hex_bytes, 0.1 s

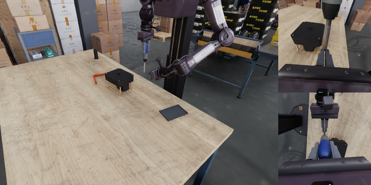R 43 327 971, 0 100 0, -58 0 -81, 30. L 52 491 963, -69 41 60, 66 0 76, 2. Base. Camera 1394, 1 55 83, 100 -1 0

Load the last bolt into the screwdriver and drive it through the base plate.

800800800800800800FFF8017FF7F6800800800F35800800800
